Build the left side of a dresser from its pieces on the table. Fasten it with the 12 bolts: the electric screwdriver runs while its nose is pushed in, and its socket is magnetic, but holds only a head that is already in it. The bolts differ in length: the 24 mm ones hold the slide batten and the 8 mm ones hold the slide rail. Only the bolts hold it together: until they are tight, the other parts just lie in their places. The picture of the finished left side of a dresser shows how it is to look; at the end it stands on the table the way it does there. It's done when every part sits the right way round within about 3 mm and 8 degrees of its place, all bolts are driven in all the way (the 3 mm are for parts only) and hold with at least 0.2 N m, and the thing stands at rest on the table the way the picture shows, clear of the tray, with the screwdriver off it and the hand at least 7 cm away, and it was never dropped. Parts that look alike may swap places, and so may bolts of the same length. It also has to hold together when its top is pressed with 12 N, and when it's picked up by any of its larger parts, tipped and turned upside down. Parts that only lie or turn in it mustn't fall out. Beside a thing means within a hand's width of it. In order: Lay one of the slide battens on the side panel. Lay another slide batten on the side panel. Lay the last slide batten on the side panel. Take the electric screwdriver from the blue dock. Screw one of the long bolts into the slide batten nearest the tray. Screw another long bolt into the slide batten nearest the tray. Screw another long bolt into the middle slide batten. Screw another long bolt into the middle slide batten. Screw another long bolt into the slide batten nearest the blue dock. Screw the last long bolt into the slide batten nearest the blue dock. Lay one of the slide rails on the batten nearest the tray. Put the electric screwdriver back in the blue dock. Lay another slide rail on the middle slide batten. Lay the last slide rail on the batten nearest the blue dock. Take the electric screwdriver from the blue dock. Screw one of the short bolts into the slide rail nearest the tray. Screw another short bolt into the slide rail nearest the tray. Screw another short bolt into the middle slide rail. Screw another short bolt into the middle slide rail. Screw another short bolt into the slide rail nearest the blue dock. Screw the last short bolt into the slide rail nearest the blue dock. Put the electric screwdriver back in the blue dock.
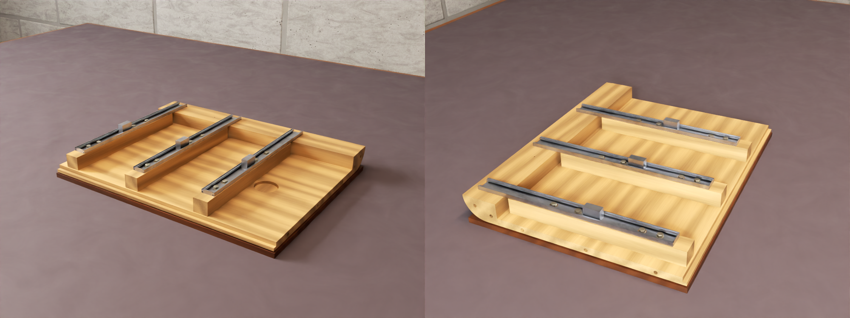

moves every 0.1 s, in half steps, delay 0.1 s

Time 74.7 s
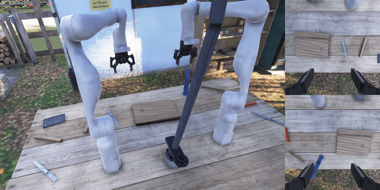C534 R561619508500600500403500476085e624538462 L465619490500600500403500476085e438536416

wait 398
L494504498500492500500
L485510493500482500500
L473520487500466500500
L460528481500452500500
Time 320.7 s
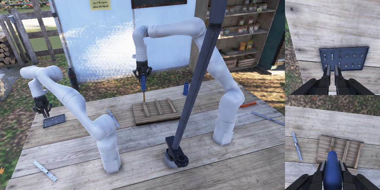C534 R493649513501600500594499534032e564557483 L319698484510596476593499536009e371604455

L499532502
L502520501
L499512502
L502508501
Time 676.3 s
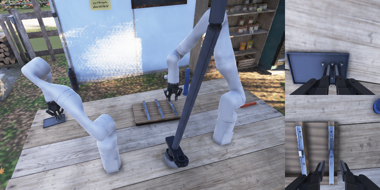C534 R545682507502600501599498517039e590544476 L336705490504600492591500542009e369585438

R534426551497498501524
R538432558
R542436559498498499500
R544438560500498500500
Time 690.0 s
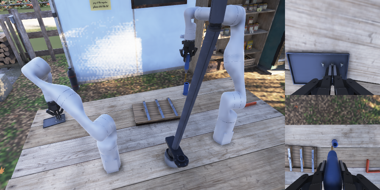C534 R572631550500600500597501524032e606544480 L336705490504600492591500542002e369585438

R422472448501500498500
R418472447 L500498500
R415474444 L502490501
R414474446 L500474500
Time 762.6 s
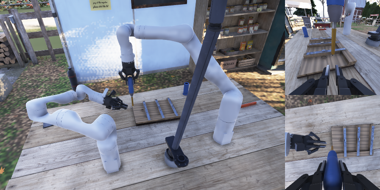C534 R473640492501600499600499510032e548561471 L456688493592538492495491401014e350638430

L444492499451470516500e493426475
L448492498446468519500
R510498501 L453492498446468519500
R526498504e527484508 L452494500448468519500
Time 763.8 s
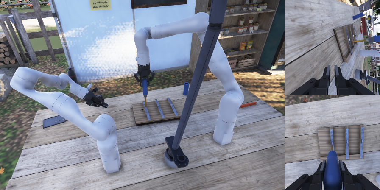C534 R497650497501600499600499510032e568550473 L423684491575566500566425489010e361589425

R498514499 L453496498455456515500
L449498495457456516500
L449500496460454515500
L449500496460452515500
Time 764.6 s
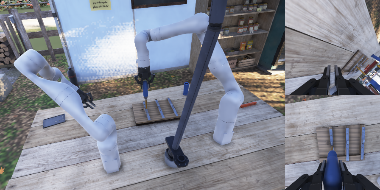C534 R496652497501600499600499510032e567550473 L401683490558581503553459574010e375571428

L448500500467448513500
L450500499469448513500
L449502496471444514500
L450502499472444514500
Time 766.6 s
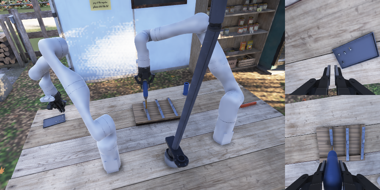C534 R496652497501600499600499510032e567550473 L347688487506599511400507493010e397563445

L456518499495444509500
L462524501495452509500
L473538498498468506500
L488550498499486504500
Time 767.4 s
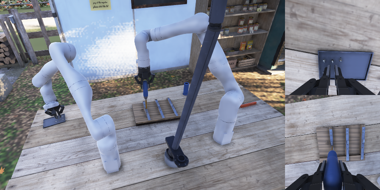C534 R496652497501600499600499510032e567550473 L338702487496600508410500457010e397572457

L500512500
L500508500500500500500
L501504503
L500504500
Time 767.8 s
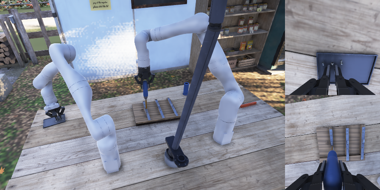C534 R496652497501600499600499510032e567550473 L338704487496600508410500456010e396573458

L500504500
L500504500
hold
hold
hold
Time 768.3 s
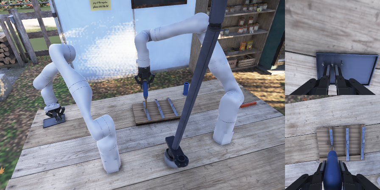C534 R496652497501600499600499510032e567550473 L338705487496600508410500456010e396574458

hold
hold
hold
hold
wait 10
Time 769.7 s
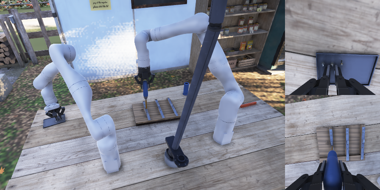C534 R496652497501600499600499510032e567550473 L338705487496600508410500456010e396574458

hold
hold
hold
hold
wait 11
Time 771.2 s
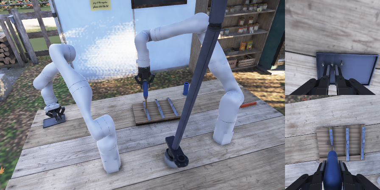C534 R496652497501600499600499510032e567550473 L338705487496600508410500456010e396574458

hold
hold
hold
hold
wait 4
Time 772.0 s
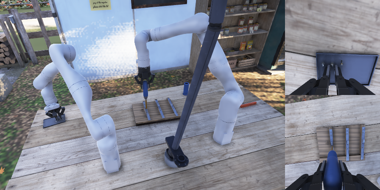C534 R496652497501600499600499510032e567550473 L338705487496600508410500456010e396574458

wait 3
L500502500500500500495
R500502500 L500502500500500500495
R497504501 L500502500500500500495
L500496500
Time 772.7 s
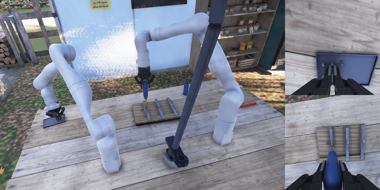C534 R496652497501600499600499510032e567550473 L338705487496600508410500456002e396574458

R500502500
R500502500 L500502500
R500504500 L500500500
R500504500 L501492498
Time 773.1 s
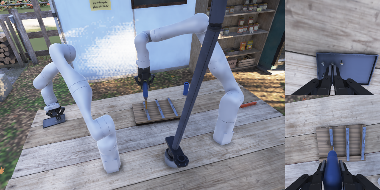C534 R496653497501600500600499510032e566550473 L338705487496600508410500456002e396574458

R501504498 L500478500
L499464502
L499462502
L498470499
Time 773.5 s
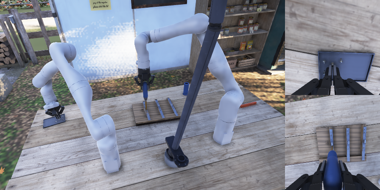C534 R496654497501600499600499510032e566551473 L338698487496600508410500456002e399571456

L500482500
L500492500
L500498500
hold
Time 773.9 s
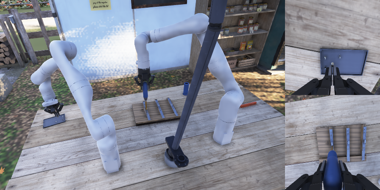C534 R496654497501600499600499510032e566551473 L338696487496600508410500456002e399569456

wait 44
R500500500
hold
R501502503
hold
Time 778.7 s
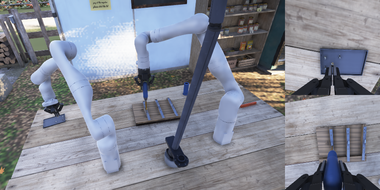C534 R496654497501600499600499510032e566551474 L338696487496600508410500456002e399570456

hold
R500500500
hold
hold
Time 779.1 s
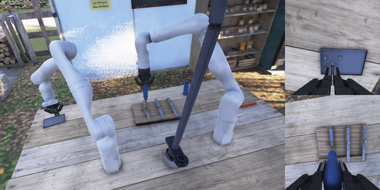C534 R496654497501600499600499510032e566551474 L338696487496600508410500456002e399570456

hold
hold
hold
hold
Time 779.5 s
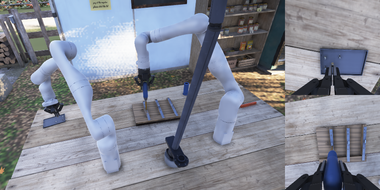C534 R496654497501600499600499510032e566551474 L338696487496600508410500456002e399570456

hold
hold
hold
hold
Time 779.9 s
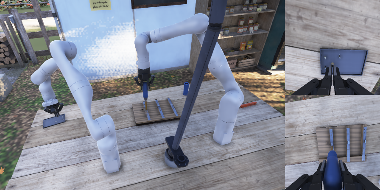C534 R496654497501600499600499510032e566551474 L338696487496600508410500456002e399570456

hold
hold
hold
hold
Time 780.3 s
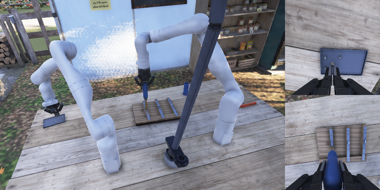C534 R496654497501600499600499510032e566551474 L338696487496600508410500456002e399570456

hold
hold
hold
hold
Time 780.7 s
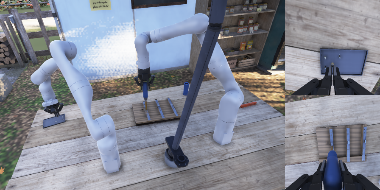C534 R496654497501600499600499510032e566551474 L338696487496600508410500456002e399570456

hold
hold
hold
hold
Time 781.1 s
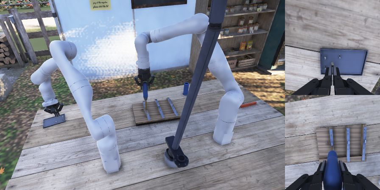C534 R496654497501600499600499510032e566551474 L338696487496600508410500456002e399570456

hold
hold
hold
hold
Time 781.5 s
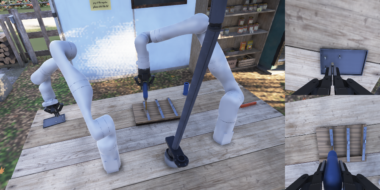C534 R496654497501600499600499510032e566551474 L338696487496600508410500456002e399570456

hold
hold
hold
hold
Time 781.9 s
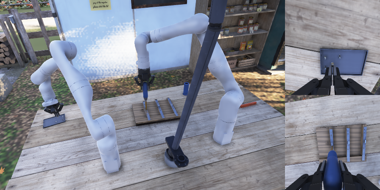C534 R496654497501600499600499510032e566551474 L338696487496600508410500456002e399570456

hold
hold
hold
hold
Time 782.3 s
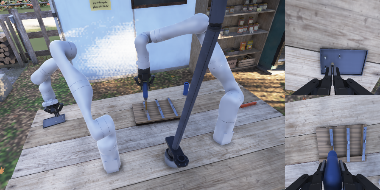C534 R496654497501600499600499510032e566551474 L338696487496600508410500456002e399570456

hold
hold
hold
hold
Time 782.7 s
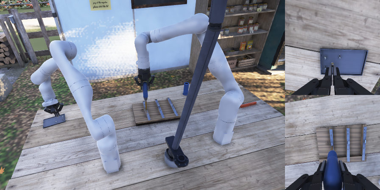C534 R496654497501600499600499510032e566551474 L338696487496600508410500456002e399570456

R500502500 L502500501500502500500
R500506500 L508498500503510499500
R500510500 L521496500503520497500
R500514500 L534492500506536495500
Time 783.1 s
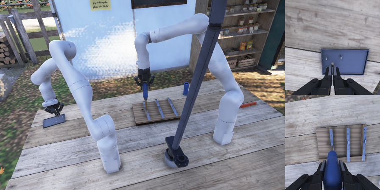C534 R496655497501600499600499510032e566551474 L340695487498600509407501463002e399568454

R500514500 L546492502508548494500
L550490501508554494500e479472447
L556488501508558494500e473474439
R500512500 L556486503510558495500
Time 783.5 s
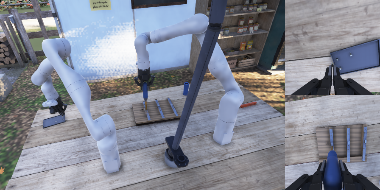C534 R496655497501600499600499510032e566551474 L351693487506599514400506503002e395563444

L556490503511558493500
L556492503511558493500
L554492500513556493500
R503512499 L554490500514556494500
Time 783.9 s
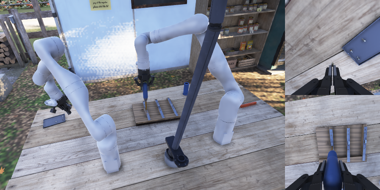C534 R496655497501600499600499510032e566551474 L363691488517597518411508545002e393560437

L556490501514558494500
L558490503516560495500
R500510500 L556490503518560495500
L557492499518558495500
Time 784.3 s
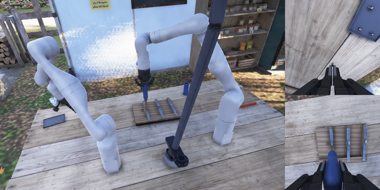C534 R496656497501600500600499510032e566551474 L375689488529594519440502580002e390559431

L558492502520556496500e477504472
L556492503522556496500
L556494501525556495500
L558494502527556494500
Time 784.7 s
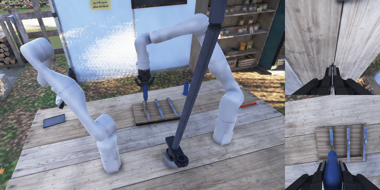C534 R496656497501600500600499510032e566551474 L388687488539590519479489597002e385560425

R500512500 L556494501529554494500
L558494502531554495500
L559494500532554498500
L561496500533554496500
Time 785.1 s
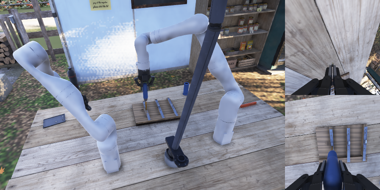C534 R496656497501600499600499510032e566551474 L400686488550584520519467593002e380563420

R501512498 L562496503535554496500
L565498501537552497500e458532474
L562496503541550496500
L558498502541550496500
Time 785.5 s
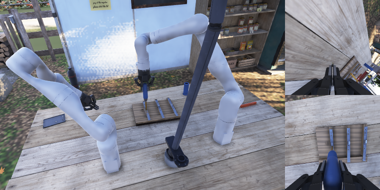C534 R496656497501600500600499510032e566551474 L414686489559578521550444566002e371569415

L558498502543548497500
L560498502545546497500
L556498501545546497500
L559498500547544498500
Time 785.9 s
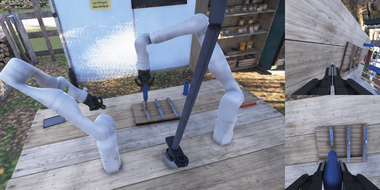C534 R496656497501600500600499510032e566551474 L426685489568570522566428523002e363579412

L559500500549542497500
L560500502549540497500
L560500502551540499500
L561500500552538500500
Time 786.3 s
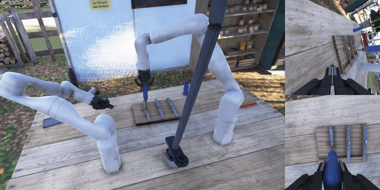C534 R496656497501600500600499510032e566551474 L439685489576560523565428474002e354594410

L559502500553536498500
L556504501553536498500
L558504502555534498500
L560502502555534498500
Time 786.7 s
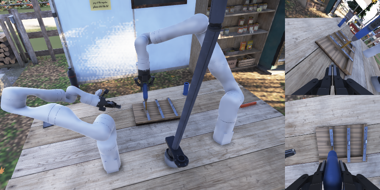C534 R496656497501600500600499510032e566551474 L452686490583550524551448432002e347613410

L561502500555532498500
L558504502555532498500
L554506500553530498500
L550504501547526498500
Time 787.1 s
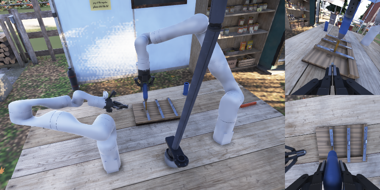C534 R496656497501600500600499510032e566551474 L465687490589540521531481407002e345634414

L537504501534518498500
L523502501521512500500
L510500501511506499500
hold
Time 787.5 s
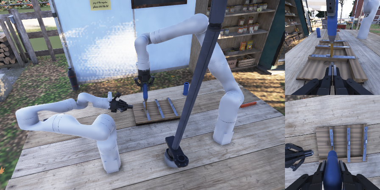C534 R496656497501600500600499510032e566551474 L470687490592535519521499402002e346643417

hold
hold
hold
hold
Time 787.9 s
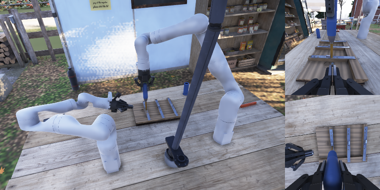C534 R496656497501600500600499510032e566551474 L470687490592535519521499402002e346644417

hold
hold
hold
hold
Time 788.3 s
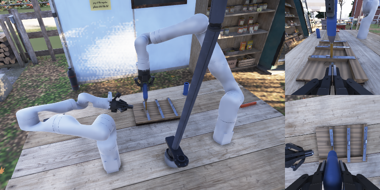C534 R496656497501600500600499510032e566551474 L470687490592535519521499402002e346644417

hold
hold
hold
hold
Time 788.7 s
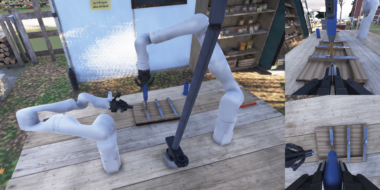C534 R496656497501600500600499510032e566551474 L470687490592535519521499402002e346644417

hold
hold
hold
hold
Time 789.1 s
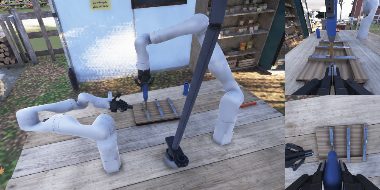C534 R496656497501600500600499510032e566551474 L470687490592535519521499402002e346644417

hold
hold
hold
hold
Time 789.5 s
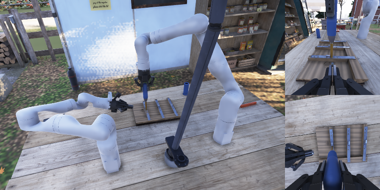C534 R496656497501600500600499510032e566551474 L470687490592535519521499402002e346644417

hold
hold
hold
hold
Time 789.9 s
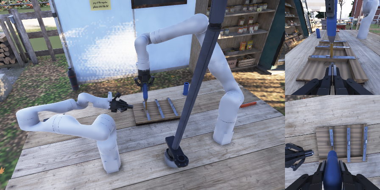C534 R496656497501600500600499510032e566551474 L470687490592535519521499402002e346644417

hold
hold
hold
hold
